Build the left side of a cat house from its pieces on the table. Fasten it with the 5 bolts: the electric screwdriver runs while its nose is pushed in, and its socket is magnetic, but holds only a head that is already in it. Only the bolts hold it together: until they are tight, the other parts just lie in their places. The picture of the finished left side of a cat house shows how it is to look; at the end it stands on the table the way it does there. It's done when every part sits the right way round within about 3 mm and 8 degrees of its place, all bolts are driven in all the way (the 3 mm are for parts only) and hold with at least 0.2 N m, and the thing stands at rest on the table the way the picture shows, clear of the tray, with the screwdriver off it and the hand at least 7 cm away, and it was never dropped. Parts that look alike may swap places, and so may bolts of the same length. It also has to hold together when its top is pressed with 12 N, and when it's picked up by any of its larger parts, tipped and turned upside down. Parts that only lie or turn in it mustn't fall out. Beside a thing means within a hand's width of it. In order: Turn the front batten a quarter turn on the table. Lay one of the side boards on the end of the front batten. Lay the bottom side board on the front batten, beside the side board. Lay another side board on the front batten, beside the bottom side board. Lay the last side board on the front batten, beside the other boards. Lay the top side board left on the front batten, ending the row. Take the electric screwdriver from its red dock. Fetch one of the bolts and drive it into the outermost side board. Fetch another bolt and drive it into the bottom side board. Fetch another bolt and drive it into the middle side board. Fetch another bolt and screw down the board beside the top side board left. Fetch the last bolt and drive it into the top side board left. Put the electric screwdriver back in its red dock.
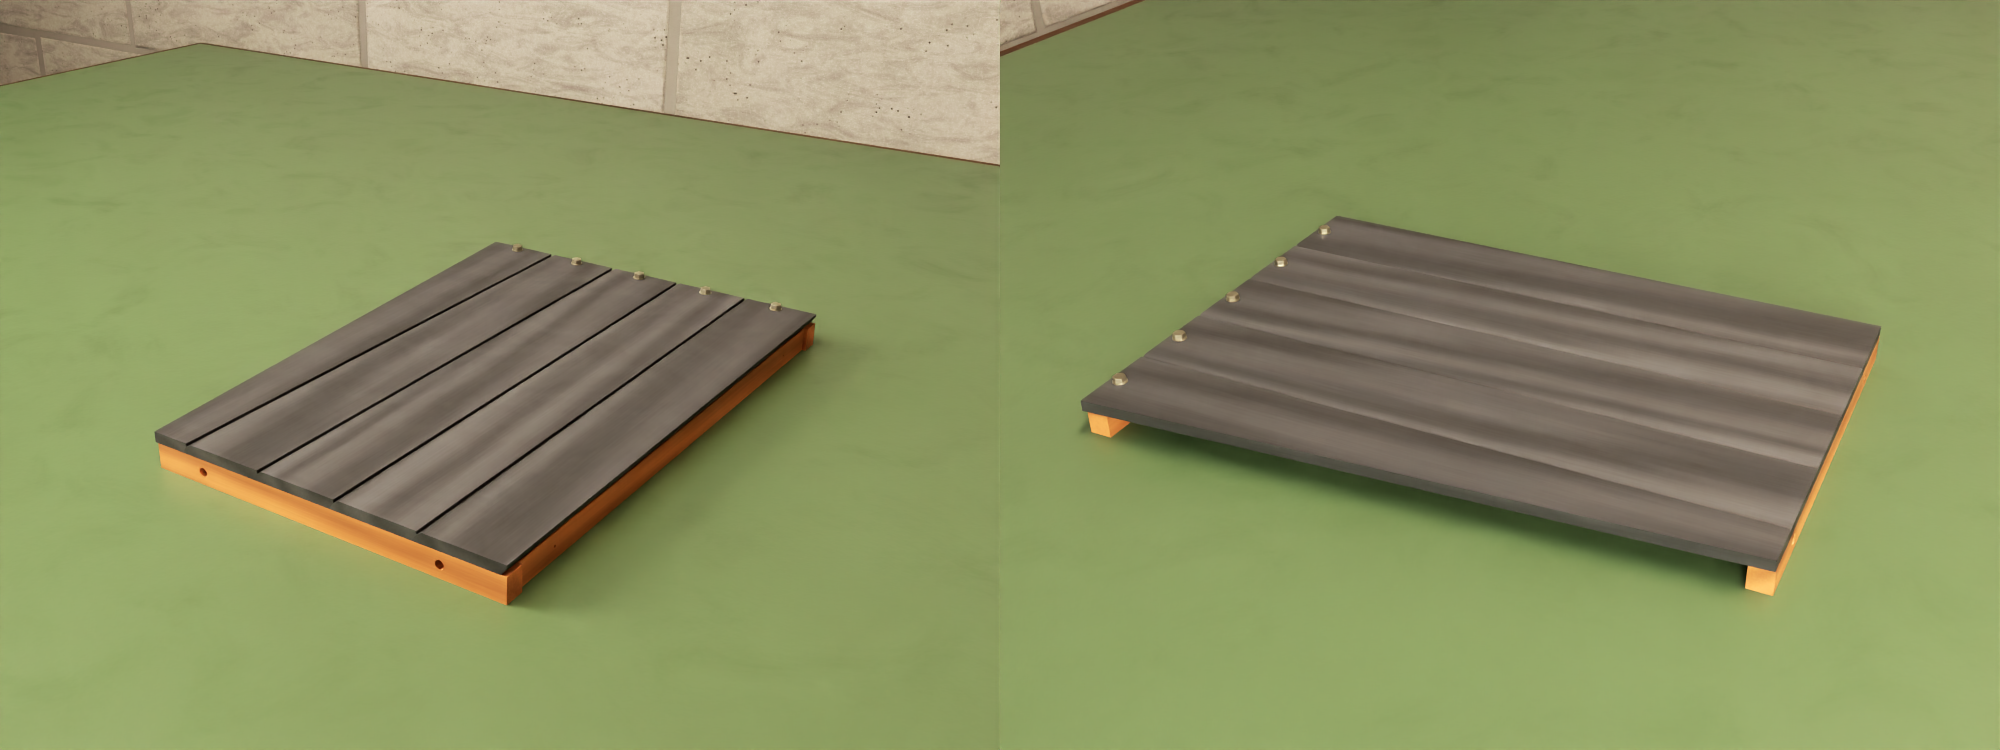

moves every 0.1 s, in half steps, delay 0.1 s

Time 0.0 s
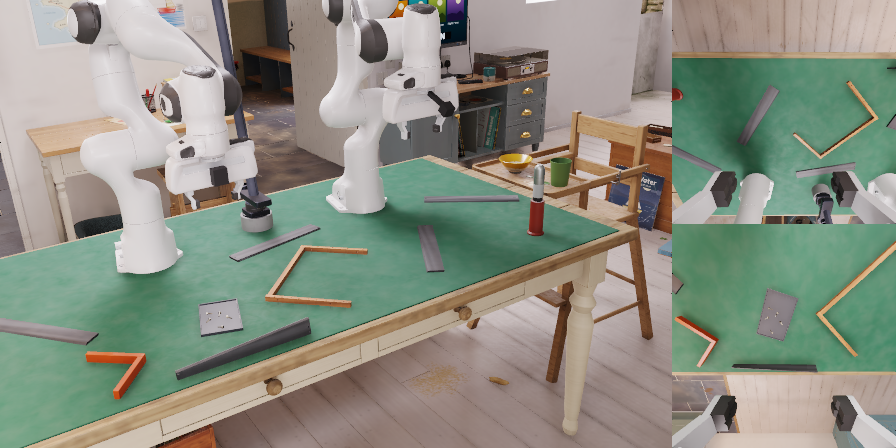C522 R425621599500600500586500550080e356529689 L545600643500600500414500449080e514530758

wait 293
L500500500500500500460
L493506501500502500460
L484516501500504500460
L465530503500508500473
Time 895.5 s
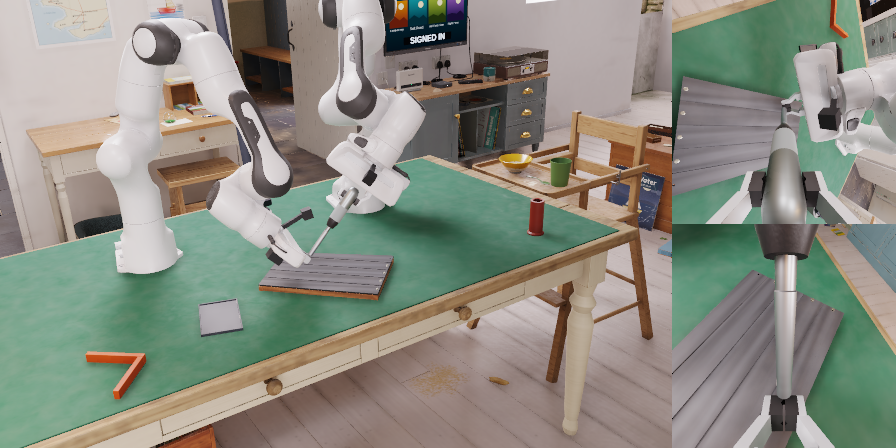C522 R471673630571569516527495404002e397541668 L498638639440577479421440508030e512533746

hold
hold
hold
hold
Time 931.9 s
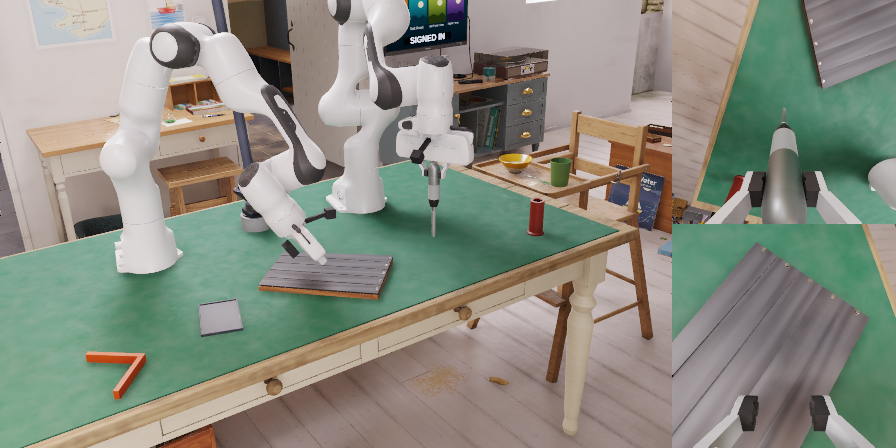C522 R479673635551585511537490408050e404544673 L557631656499600499419500558030e518530758

R490420462477466520500 L591490491501536498500
R492422461480464519500 L590488492499536497500
R490424460481464520500 L590488497498536499500
R490422462481464520500 L593488505500540500500
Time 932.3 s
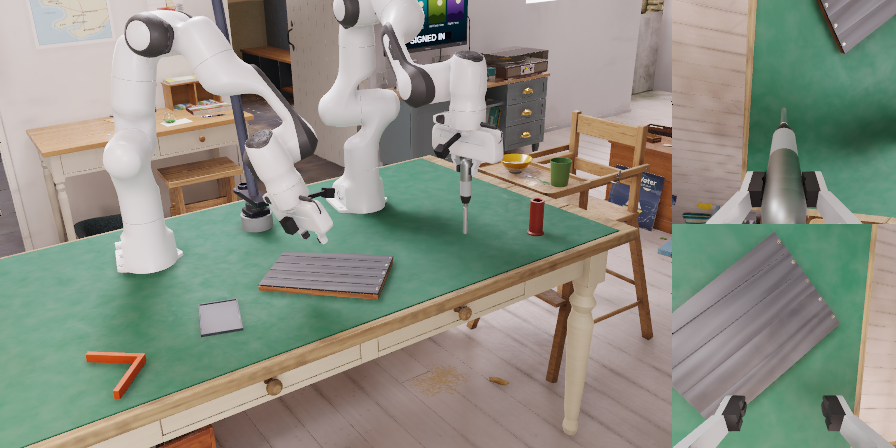C522 R477656627535593510561485422064e391537674 L577629654500600499439501579030e521532751

R488418461482460523500 L595488515500544500500
R487412458484456523500 L600484528498546499500
R485408453484456523500 L598482541498548499500
R482412454486458524500 L590484552500548500500
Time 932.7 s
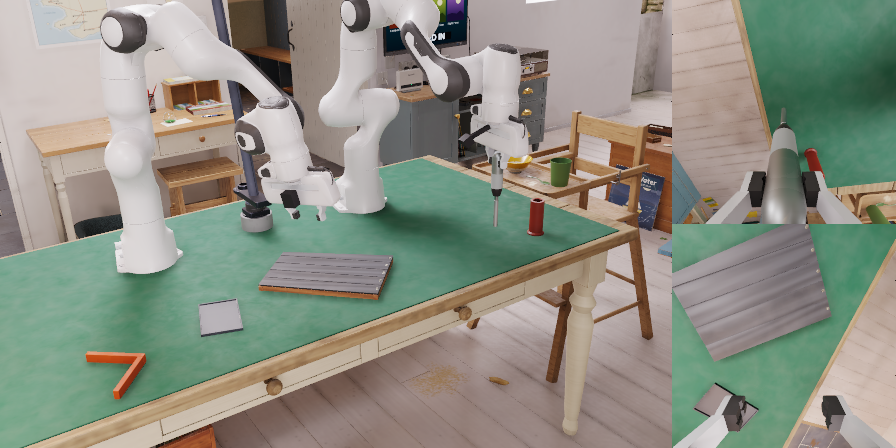C522 R474639618517598506584488446064e380533671 L597626659499600499468501595030e525534746

R486422460489462523500 L584484565500548500500
R490440471491470518500 L578482573499546497500
R494460480495480511500 L568480580501544498500
R499478488497490507500 L564482584500542500500
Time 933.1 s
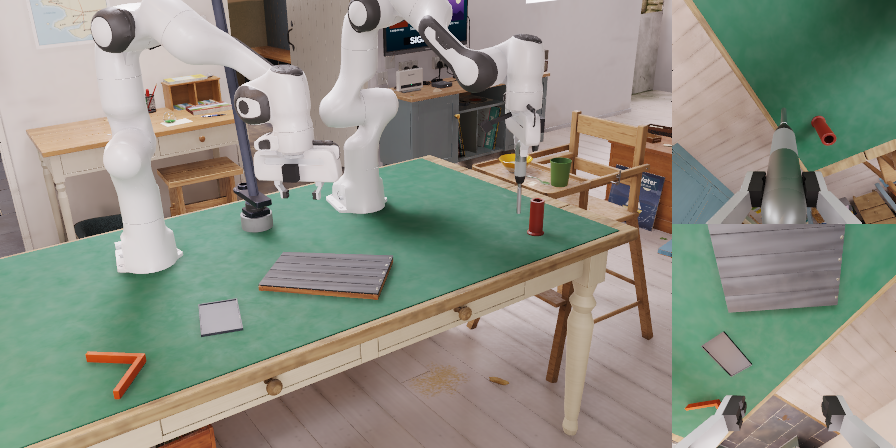C522 R471624610502600501595498470064e375532670 L614623673500600499504501600030e529534748

R500492496 L567484588500542500500
L566486585500540500500
L559486580500538500500
L549494568500532500500
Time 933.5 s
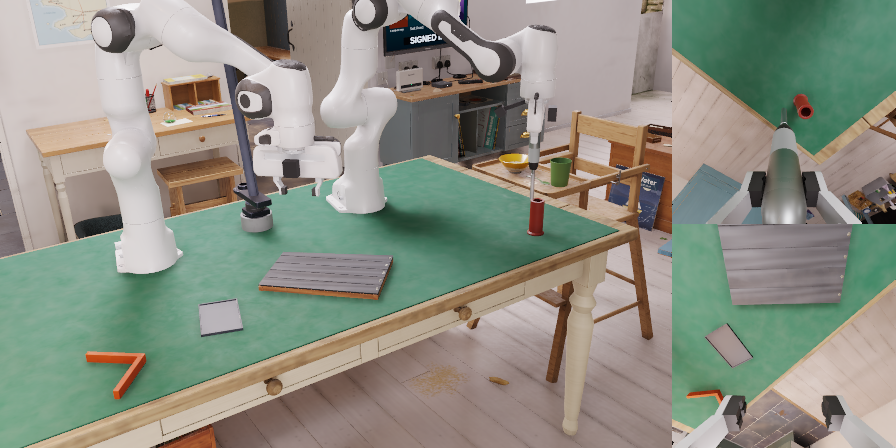C522 R471622609500600500596500472064e375532670 L627620691500600499535501594030e531534753

L532510549500522500500
L516528526503514499500
L508542511
L504544502
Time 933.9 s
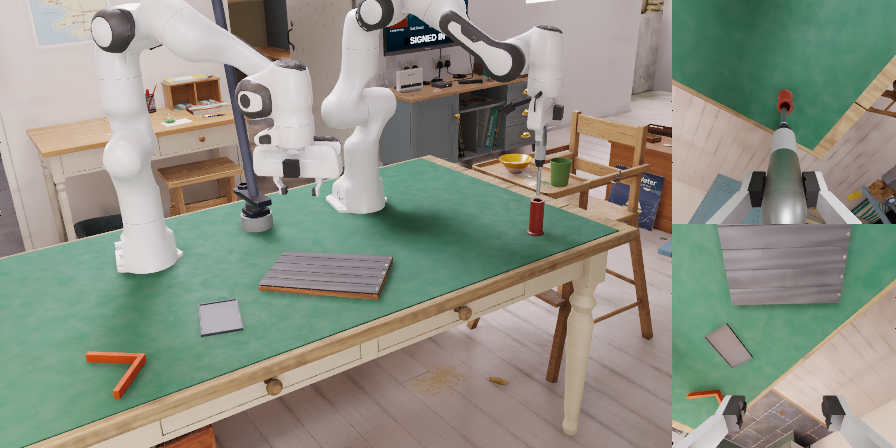C522 R471622609500600500596500472064e375532670 L634624700500600500549501587030e534534754

L500534500
L500532500e502506481
R500500500 L499542497
L496556498
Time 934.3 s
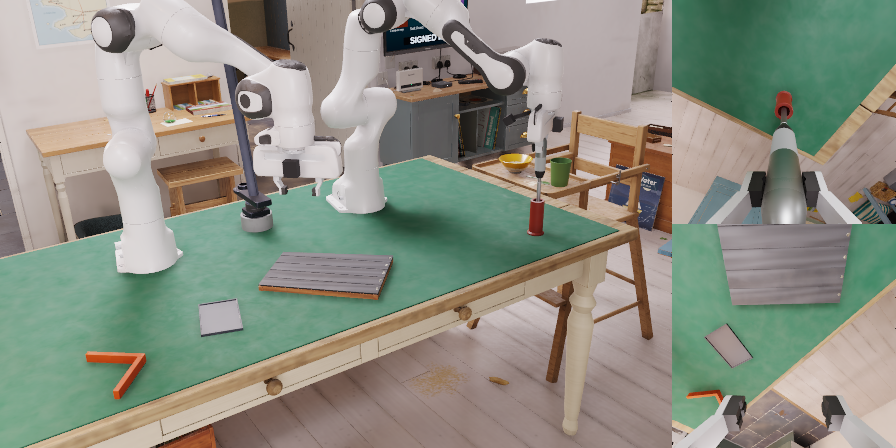C522 R471622609500600500596500472064e375532670 L634632700500600500548501587030e535535750

L498562499
L499560502
L500546500
L502532501
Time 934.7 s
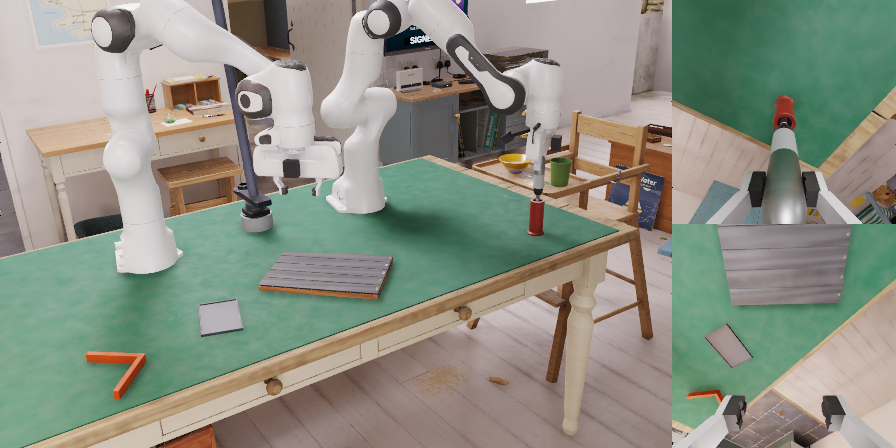C522 R471622609500600500596500472064e375532670 L634645700500600500548500587030e538538745

L502522501
L501514503
L500508500
hold
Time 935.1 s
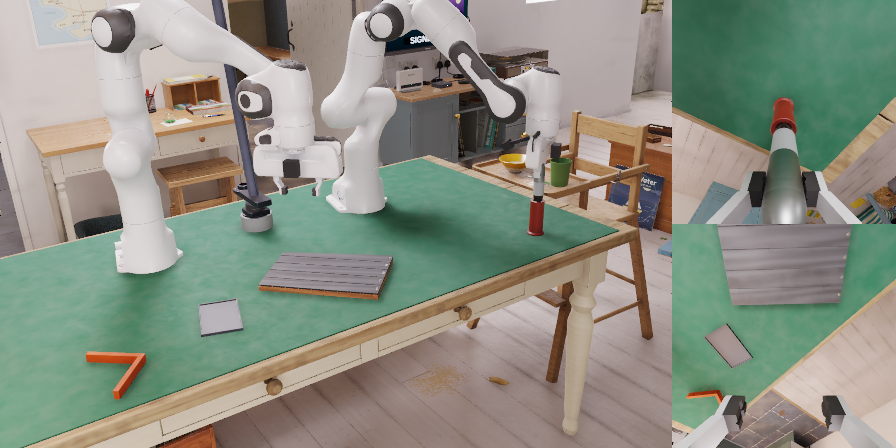C522 R471622609500600500596500472064e375532670 L634649700500600500548500588030e540540742

L500504500
L500502500
hold
hold
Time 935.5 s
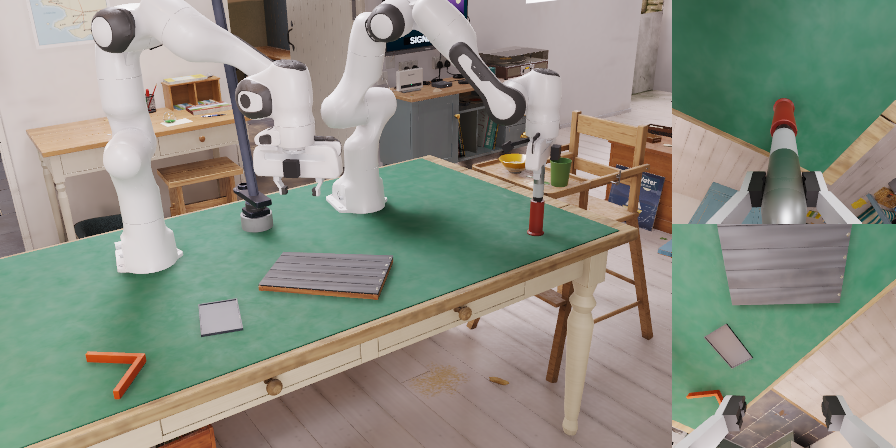C522 R471622609500600500596500472064e375532670 L634650700500600500548500588030e540540742

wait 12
L500500500
L501502498
L501504498
L503506499
L503508499498502499500
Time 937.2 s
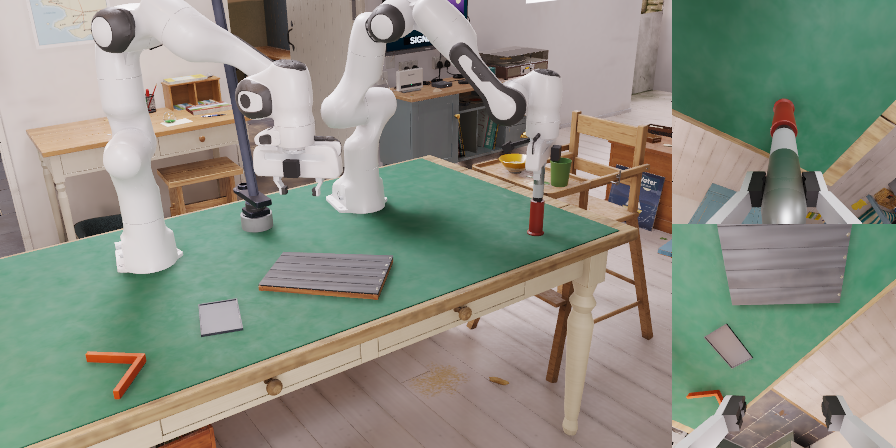C522 R471622609500600500596500472064e375532670 L634651700499600500548500588030e540541741

L503510499
hold
L500512500499500497526
hold
hold
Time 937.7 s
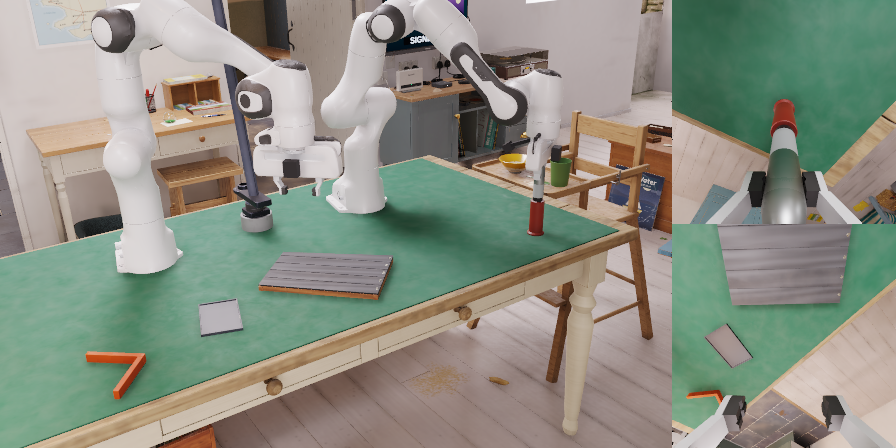C522 R471622609500600500596500472064e375532670 L634651700498600500549501587030e541541741

L500510500
hold
hold
hold
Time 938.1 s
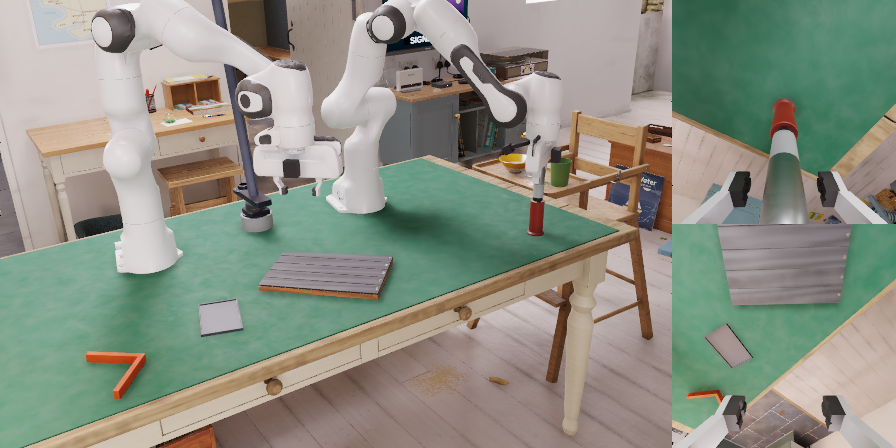C522 R471622609500600500596500472064e375532670 L634652700499600500549501587056e541541741

hold
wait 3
L500494500
L500486500
L500474500
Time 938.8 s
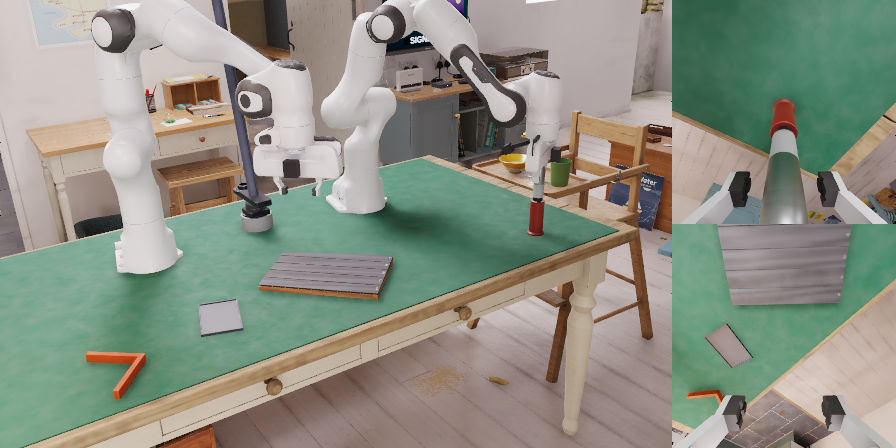C522 R471622609500600500596500472064e375532670 L634651700499600500549500587056e541541741

L499462502
L499446502
L501430503500500500508
L502420501
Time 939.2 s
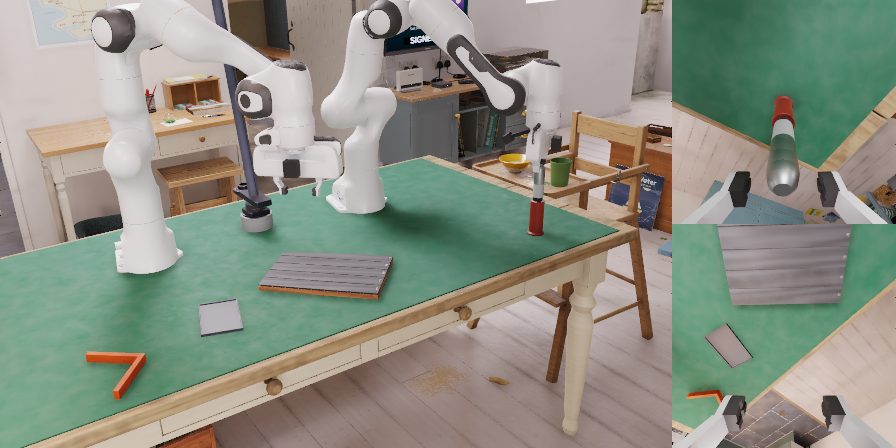C522 R471622609500600500596500472064e375532670 L634642700500600500549500587056e538538745

L502414501
L501422498
L500432500
L500452500
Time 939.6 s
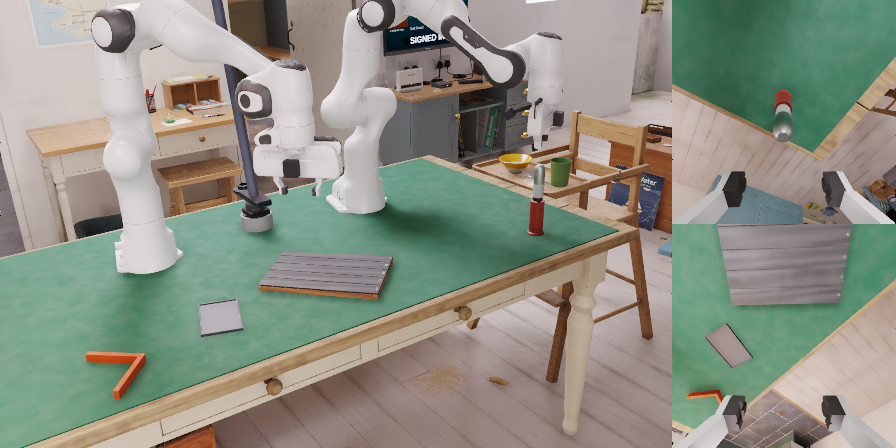C522 R471622609500600500596500472064e375532670 L634625700500600499549501587064e534535752

L501468498
L501486498
L500496500
hold
